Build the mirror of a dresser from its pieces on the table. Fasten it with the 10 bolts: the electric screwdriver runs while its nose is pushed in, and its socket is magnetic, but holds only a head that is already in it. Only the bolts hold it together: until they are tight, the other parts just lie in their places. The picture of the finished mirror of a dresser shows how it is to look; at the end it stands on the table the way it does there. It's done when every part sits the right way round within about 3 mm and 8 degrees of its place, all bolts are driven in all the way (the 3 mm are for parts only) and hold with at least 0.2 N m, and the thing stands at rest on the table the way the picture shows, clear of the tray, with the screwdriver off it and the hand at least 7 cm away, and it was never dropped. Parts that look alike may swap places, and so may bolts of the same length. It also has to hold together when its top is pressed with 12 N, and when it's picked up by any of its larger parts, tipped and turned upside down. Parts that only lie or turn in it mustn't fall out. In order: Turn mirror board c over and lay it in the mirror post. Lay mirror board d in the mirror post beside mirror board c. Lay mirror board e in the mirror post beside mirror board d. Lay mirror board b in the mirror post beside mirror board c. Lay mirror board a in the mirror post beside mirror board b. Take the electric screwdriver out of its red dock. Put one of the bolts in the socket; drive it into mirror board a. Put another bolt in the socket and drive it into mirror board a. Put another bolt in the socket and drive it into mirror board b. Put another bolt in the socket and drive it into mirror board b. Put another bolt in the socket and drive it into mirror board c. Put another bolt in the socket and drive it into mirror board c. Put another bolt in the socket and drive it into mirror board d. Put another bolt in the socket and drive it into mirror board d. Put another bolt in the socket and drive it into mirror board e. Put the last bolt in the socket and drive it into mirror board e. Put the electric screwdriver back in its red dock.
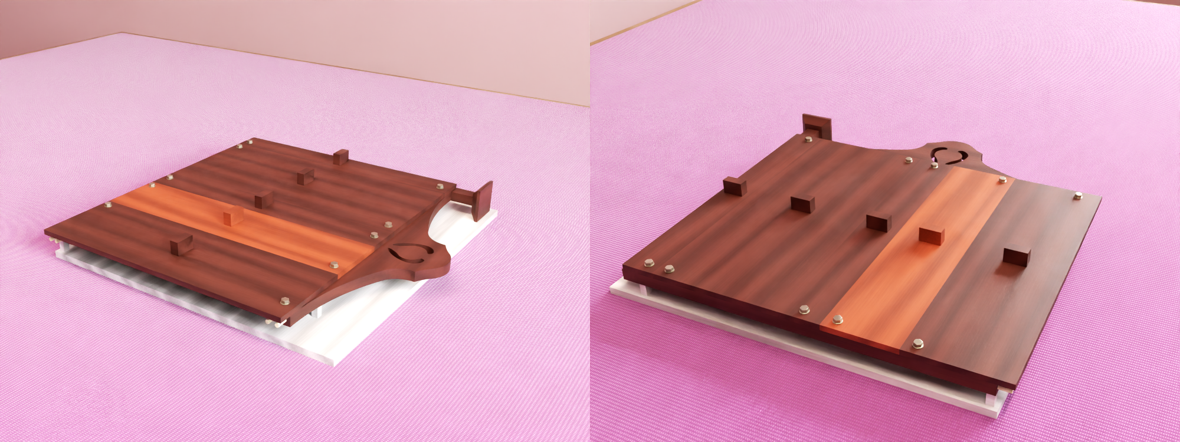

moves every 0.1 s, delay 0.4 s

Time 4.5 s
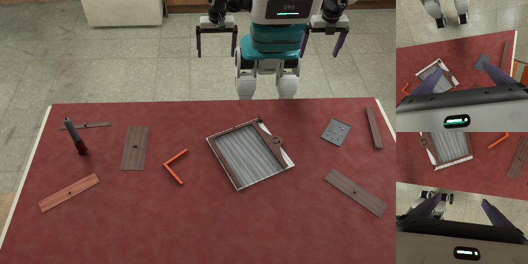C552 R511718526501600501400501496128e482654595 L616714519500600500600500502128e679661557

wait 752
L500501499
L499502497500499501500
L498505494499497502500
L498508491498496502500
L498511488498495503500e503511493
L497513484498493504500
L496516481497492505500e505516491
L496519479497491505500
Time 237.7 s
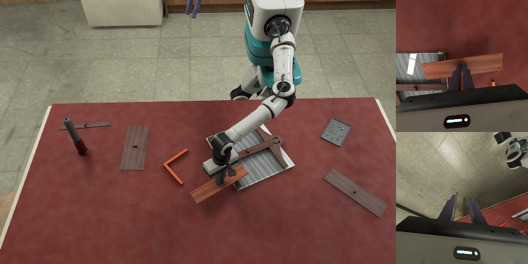C552 R481747645469591472568501427040e538693726 L514788412501600500416501446007e578710460

R501500510499502500500 L484500503500502499500 B468498544
R500501517499504500500 L471499503500504499500 B479499530
R499501523500505500500 L461499503500505499500 B490500515
R500501525500506500500 L457500503500506499500
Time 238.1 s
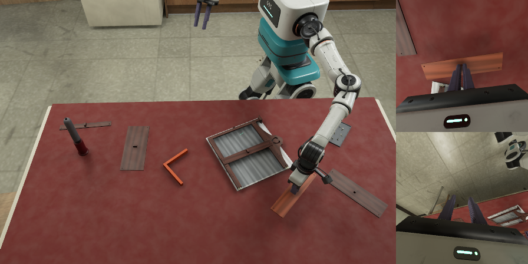C552 R496747616478591465587501450040e529691713 L595788403500600500435500424007e635707466

R500501521500505500500 L461501503500506499500
R501501515500503500500 L474500502499504500500
R502500508500502500500 L488500501
hold
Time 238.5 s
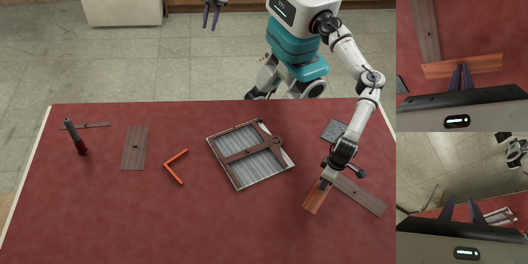C552 R506746616480591463589501454040e533693713 L614787407500600501439501421007e651710471

L499500500
hold
hold
hold
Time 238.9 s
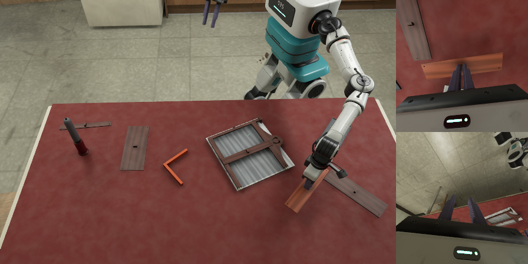C552 R505747622478590464586501450040e539697719 L601787407501600500434501425007e643712469

hold
hold
hold
hold
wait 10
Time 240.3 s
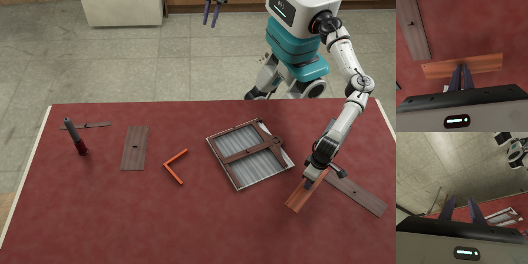C552 R506747622477591464586501449040e539696718 L601787407501600500434500425007e644712470

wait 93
L498500502500504500500
L495500504500509500500
L492500506500516500500
L489500508500522500500
L487500510500526500500
L486500511500529500500
L485499511500530500500
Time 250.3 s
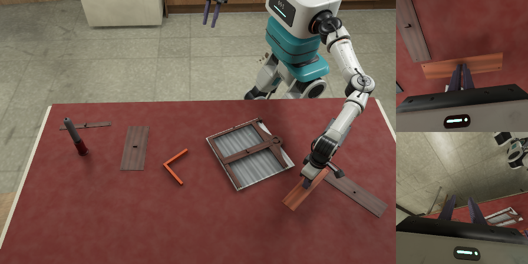C552 R506747622477591464586501449040e539696718 L600788408501600500427500432007e644712470

L485499512501530500500
L485500512501530500500
L485500512500531500500
L485500512500531501500
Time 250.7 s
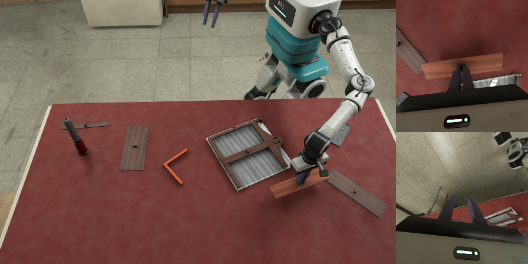C552 R506747622477591464586501449040e539696718 L595788413501600499407500462007e644713470

L485500512500530501500
L485500512500530500500
L485500512500530500500
L485500511501530500500
